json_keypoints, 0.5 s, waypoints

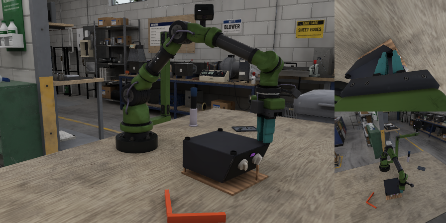R 510 33 128, 0 -1 -100, 87 -50 1, 16. Camera 821 -805 378, -62 76 -20, 77 64 0
{"arm": {"points": [509.6, 33.4, 247.5, 494.2, 41.6, 127.4, 525.7, 23.6, 127.6]}}

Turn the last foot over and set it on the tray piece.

{"arm": {"points": [510.6, 32.3, 250.0, 489.9, 44.1, 130.2, 530.1, 21.1, 129.9]}}
